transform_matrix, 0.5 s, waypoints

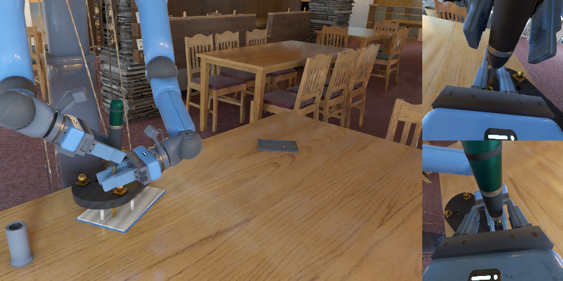R 521 -106 212, 11 84 -54, 99 -14 -2, 62. L 520 -132 139, -7 -97 -22, -100 6 6, 24. Base. Camera 1291 -403 573, -74 55 -38, 58 81 3
right matrix: 0.097 0.989 0.108 0.521 0.530 -0.143 0.836 -0.106 0.842 -0.024 -0.539 0.212; gripper: 0.062
left matrix: 0.047 -0.997 -0.067 0.520 -0.220 0.055 -0.974 -0.132 0.974 0.061 -0.216 0.139; gripper: 0.024
base: 0.000 0.000 0.000

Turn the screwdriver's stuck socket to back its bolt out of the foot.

right matrix: 0.098 0.989 0.107 0.521 0.529 -0.143 0.837 -0.107 0.843 -0.025 -0.537 0.213
left matrix: 0.001 -0.978 -0.209 0.517 -0.219 0.204 -0.954 -0.131 0.976 0.046 -0.214 0.140
